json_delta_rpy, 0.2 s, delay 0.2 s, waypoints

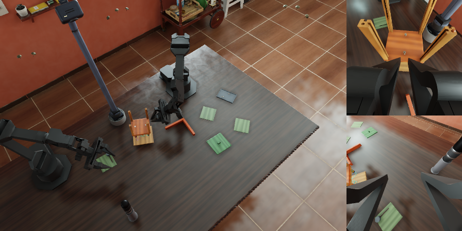R 344 -201 231, 53 47 -71, 66 -75 0, 58. L 240 113 154, -36 -61 -71, -87 50 1, 13. Camera 941 -272 1317, -46 34 -82, 63 77 -3

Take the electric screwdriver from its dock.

{"right": {"position": {"x": 36.0, "y": -22.9, "z": -10.4}, "rotation": {"roll": -0.9, "pitch": 1.1, "yaw": -6.4}, "grip": 0.87}, "left": {"position": {"x": -0.1, "y": 0.0, "z": -0.2}, "rotation": {"roll": 0.1, "pitch": 0.2, "yaw": 0.0}}}
